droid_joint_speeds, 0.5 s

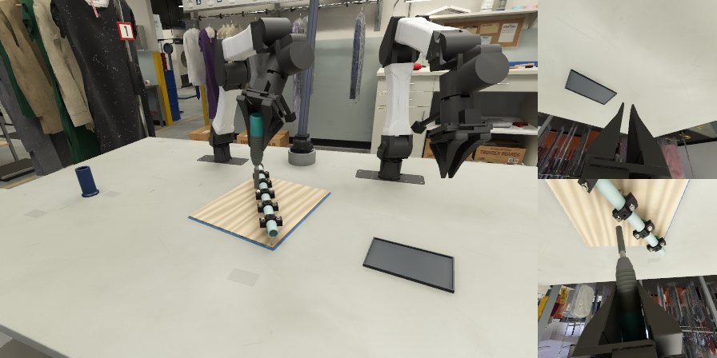R joints 52 35 47 82 125 49, 388 3 185, 60 -18 -78, 9 98 -16, 31. L joints -22 -14 116 53 88 -4, 313 402 128, 40 14 -91, -32 95 0, 12. Camera 971 268 381, -84 -35 -41, -37 93 -4

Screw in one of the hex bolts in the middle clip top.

[0.01, 0.04, -0.05, 0.04, -0.01, 0.02, 0.72, 0.00, 0.00, 0.00, 0.00, 0.00, 0.00, 0.83]
